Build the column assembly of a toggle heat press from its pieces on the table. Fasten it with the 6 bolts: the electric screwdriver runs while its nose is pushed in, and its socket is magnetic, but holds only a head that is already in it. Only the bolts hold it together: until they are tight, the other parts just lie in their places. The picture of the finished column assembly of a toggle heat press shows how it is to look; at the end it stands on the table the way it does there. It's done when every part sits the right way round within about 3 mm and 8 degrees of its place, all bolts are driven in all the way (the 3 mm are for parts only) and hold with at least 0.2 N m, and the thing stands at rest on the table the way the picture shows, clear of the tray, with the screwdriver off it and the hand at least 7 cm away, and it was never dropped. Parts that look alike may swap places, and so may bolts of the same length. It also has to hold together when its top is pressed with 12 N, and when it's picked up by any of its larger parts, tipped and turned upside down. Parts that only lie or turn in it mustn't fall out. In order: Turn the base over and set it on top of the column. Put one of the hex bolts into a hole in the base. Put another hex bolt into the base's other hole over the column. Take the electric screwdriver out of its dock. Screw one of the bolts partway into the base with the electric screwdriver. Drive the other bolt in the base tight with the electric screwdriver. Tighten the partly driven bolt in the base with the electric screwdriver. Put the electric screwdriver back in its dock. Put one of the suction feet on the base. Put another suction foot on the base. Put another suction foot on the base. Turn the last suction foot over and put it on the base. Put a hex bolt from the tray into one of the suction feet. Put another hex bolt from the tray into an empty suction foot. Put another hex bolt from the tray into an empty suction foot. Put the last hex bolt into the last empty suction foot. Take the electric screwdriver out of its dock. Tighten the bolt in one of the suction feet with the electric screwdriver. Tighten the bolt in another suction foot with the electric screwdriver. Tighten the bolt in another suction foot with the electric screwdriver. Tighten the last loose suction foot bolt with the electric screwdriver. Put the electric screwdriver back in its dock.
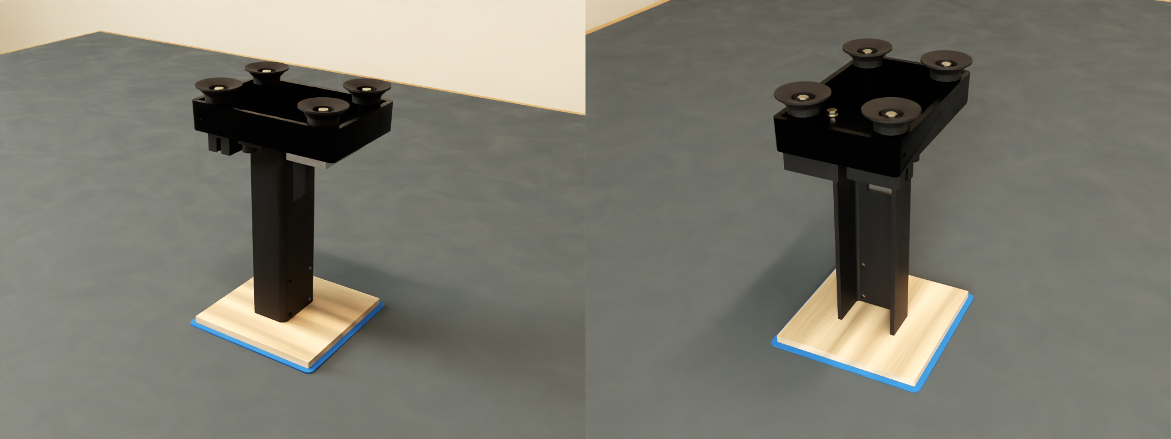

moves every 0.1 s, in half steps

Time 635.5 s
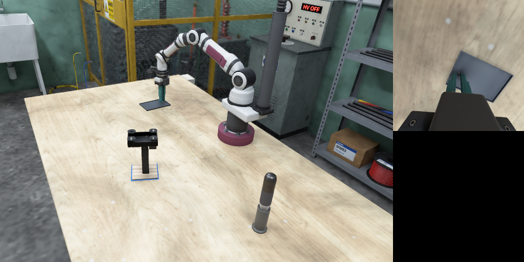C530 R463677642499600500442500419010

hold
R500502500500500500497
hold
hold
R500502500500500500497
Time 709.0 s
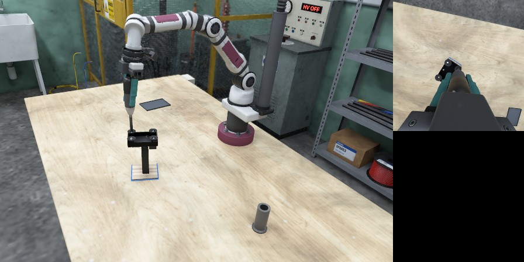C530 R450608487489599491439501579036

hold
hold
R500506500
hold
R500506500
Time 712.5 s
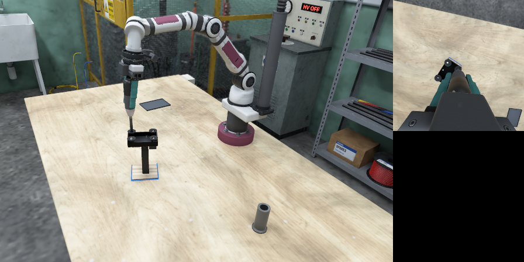C530 R450610487489599491439500579036

hold
hold
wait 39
R500504500
R500488500
R501470496
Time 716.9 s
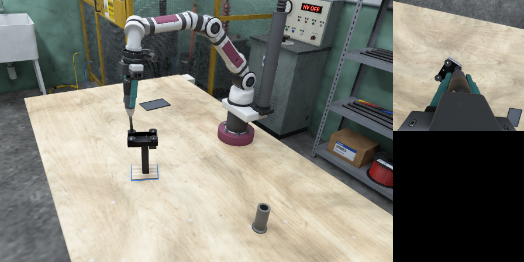C530 R450609487489599491439501579036

R502456472502498499500
R503448447
R504462436
R504482443497502503500
R502494464
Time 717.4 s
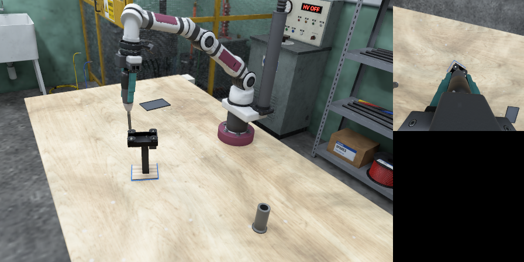C530 R451600476489599492439500579036

R500498485498500501500
R499498498
hold
hold
hold
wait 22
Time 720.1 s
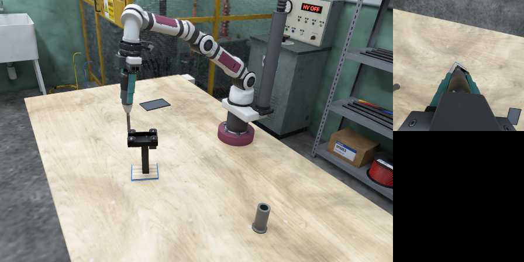C530 R451599474489599491439500579036

R502506501
R507518504
R509522503
R507520502
R504518501
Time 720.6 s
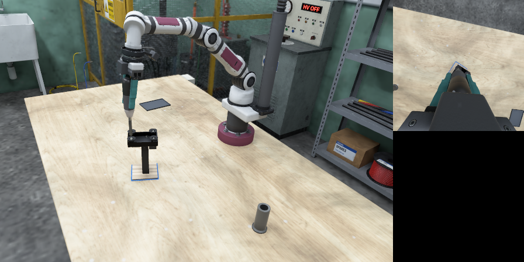C530 R452605474488599491439500579036

R502514499
R500510500
R501506502
R501502502
R500500500
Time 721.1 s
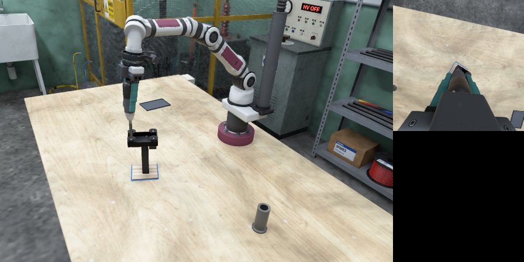C530 R452607474489599491439500579036

R500502500
hold
hold
R501500502
hold
hold
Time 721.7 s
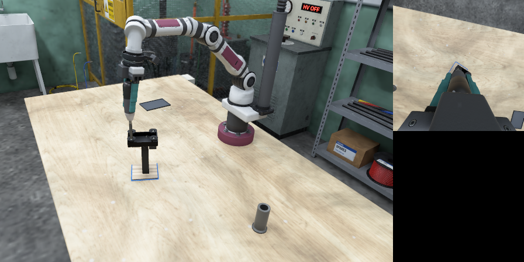C530 R452607474488599491439500579036

R499498502
hold
hold
hold
R502500499
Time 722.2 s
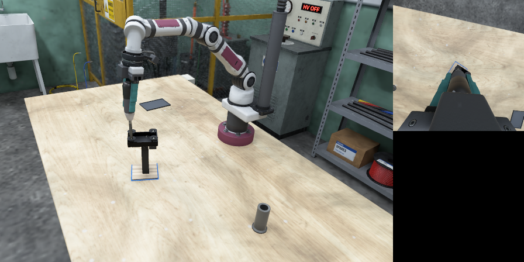C530 R452607475489599491439500579036

hold
R500500500
hold
R500500500
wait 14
R500500500
hold
R500502500
R500504500
hold
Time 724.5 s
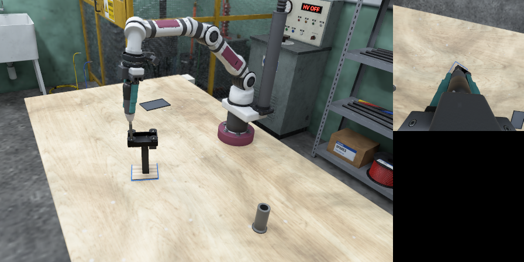C530 R452608475488599491439500579036

R500506500
hold
hold
R500506500
hold
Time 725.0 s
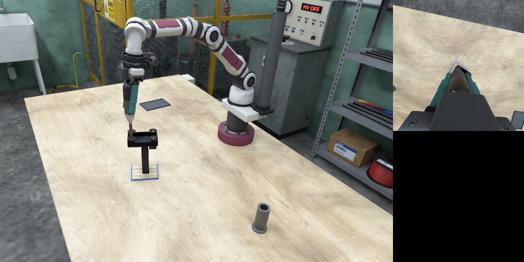C530 R452609475488599491439500579036

hold
hold
hold
R500506500
hold
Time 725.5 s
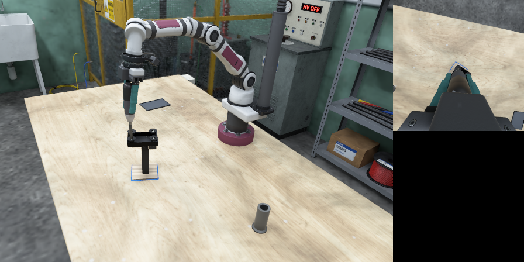C530 R452609475488599491439500579036

hold
hold
hold
R500506500
hold
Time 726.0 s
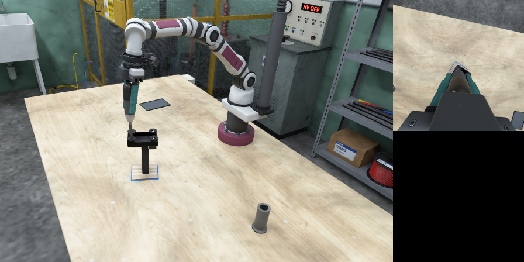C530 R452609475488599491439500579036

hold
hold
R500506500
hold
hold
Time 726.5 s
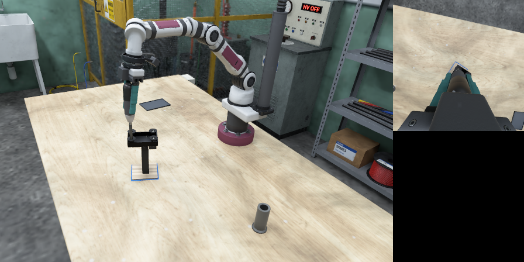C530 R452609475488599491439500579036

hold
R500506500
hold
hold
R500506500
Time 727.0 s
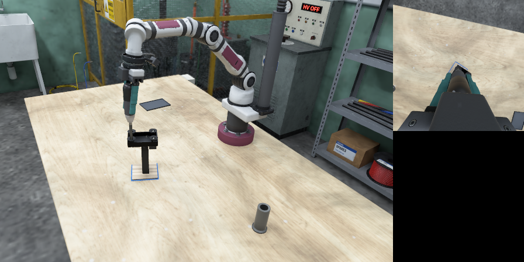C530 R452609475488599491439500579036

hold
hold
R500506500
hold
hold
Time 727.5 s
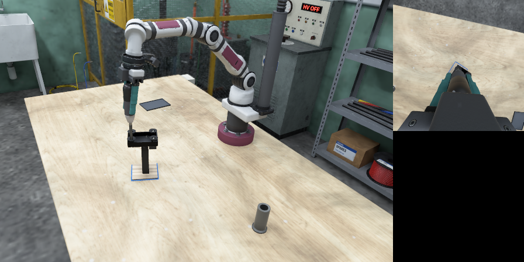C530 R452609475488599491439500579036

R500506500
hold
hold
R500506500
hold
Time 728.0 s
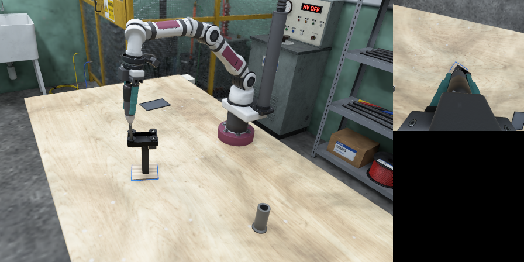C530 R452610475488599491439500579036

hold
R500508500
hold
hold
hold
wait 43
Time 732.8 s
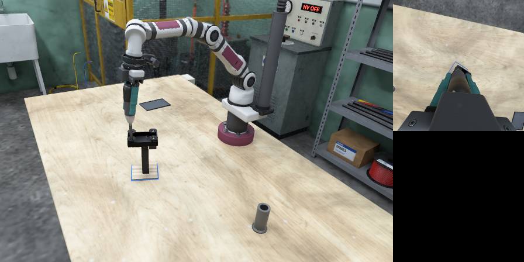C530 R452610475488599491439500579036

hold
hold
hold
hold
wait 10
R499502498
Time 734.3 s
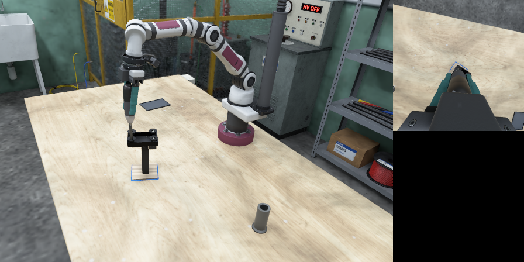C530 R452610475488599491439500579036

R499486498
R503470497
R517466493501496498500
R533472486501492498500
R555486475503488497500
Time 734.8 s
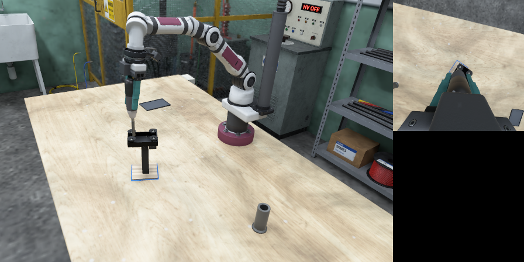C530 R456604473490599491437500578036

R578494466505484494500
R594498459507478494500
R603498454505476494500
R605498454505474494500
R604498456503474495500
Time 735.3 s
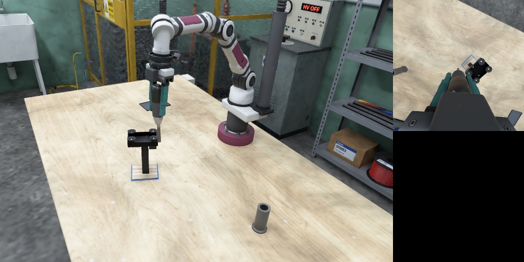C530 R479604462494600495423499564036

R604500456501474496500
R604500456501474498500
R603500452501472498500
R600504451499472498500
R600510449499472498500
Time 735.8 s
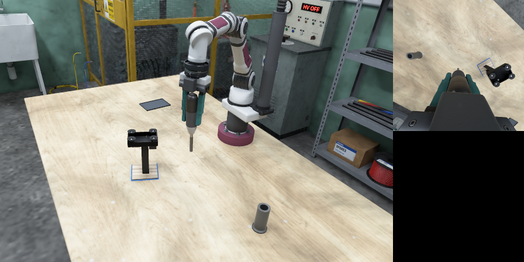C530 R506604450497600495410499544036

R601512447499474498500
R598516445499474498500
R596518444498474499500
R594520445496474499500
R595520442494476500500
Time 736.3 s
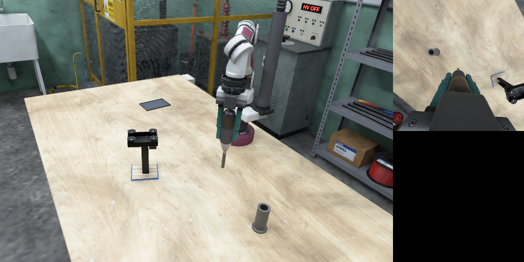C530 R530609437498600495403499523036

R597522441493476498500
R595522442491476498500
R590520446491478498500
R582516452491482498500
R564516462491486498500
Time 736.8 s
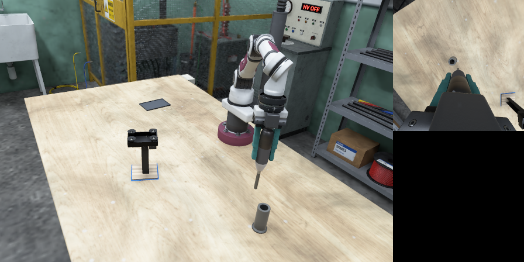C530 R556615422500599488400500502036

R542518473493490498500
R521524485
R507526494
R500516500
R500504500
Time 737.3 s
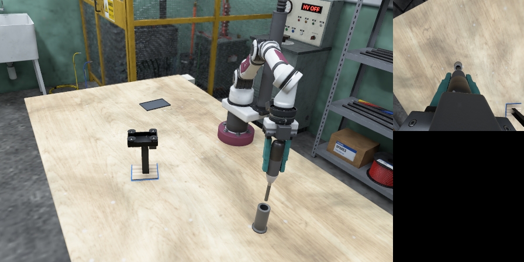C530 R562621418501599485400501497036

hold
R500498500
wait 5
R500502500
R500512500
R500528500
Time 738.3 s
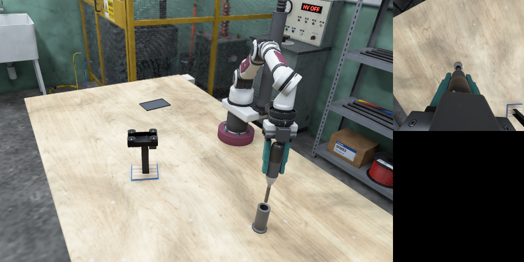C530 R562622418501599485400501497036

R500546500
R500558500
R500564500
R501564502
R499560502
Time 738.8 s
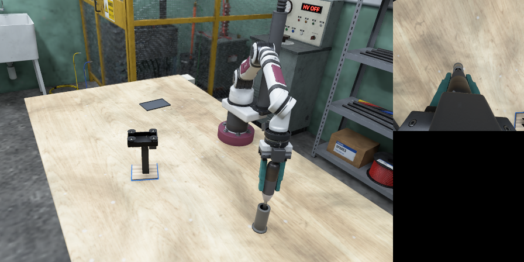C530 R562638418501599485400501498036

R498552501
R500538500
R500526500
R500514500
R500506500
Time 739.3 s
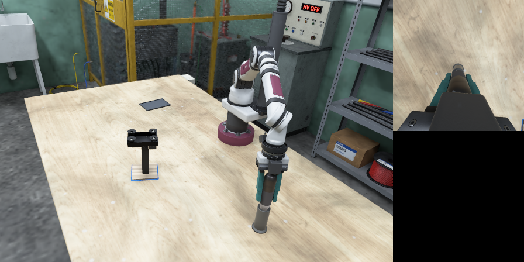C530 R562648418501599485400501498036

hold
R500500500
hold
hold
hold
R500500500500500500524
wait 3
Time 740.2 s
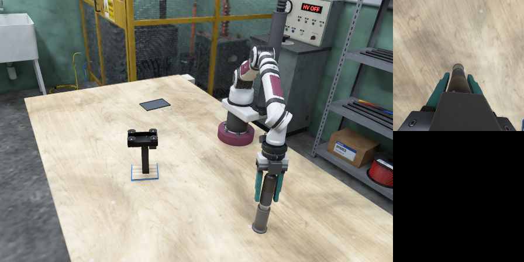C530 R562649418501599485400501498051

hold
hold
hold
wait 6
R500490500
R500474500
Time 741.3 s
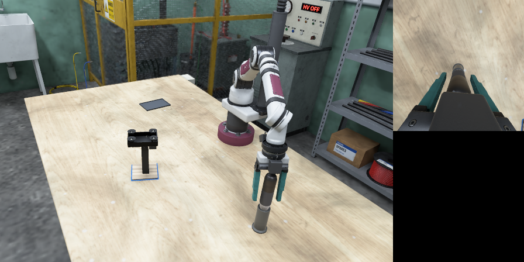C530 R562647418501599485400501498060

R500452500
R498434501
R498422499
R499418498
R502418499
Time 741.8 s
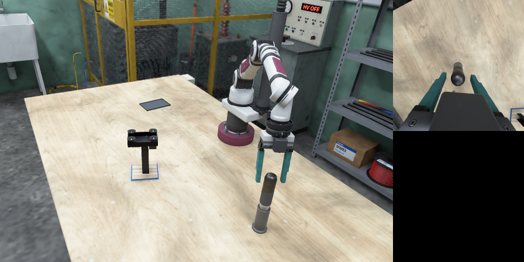C530 R562630418501599485400501497060

R502422499
R500440500
R500462500
R500482500
hold
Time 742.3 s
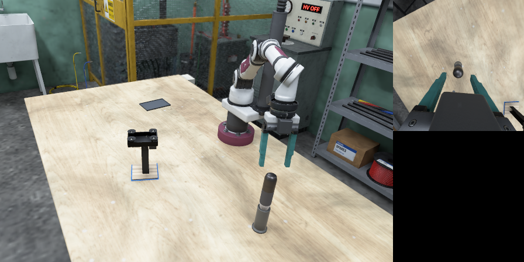C530 R562616418501599485400501497060

hold
hold
hold
hold
hold
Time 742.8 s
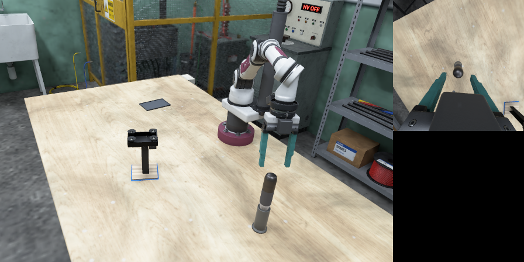C530 R562617418501599486400501497060

hold
hold
hold
hold
hold
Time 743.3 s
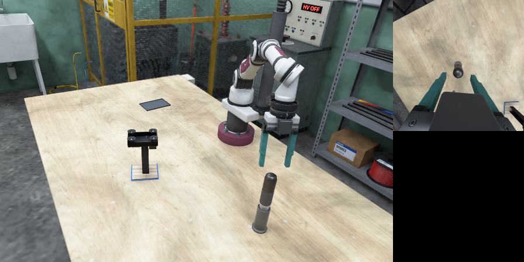C530 R562617418501599486400501497060

done
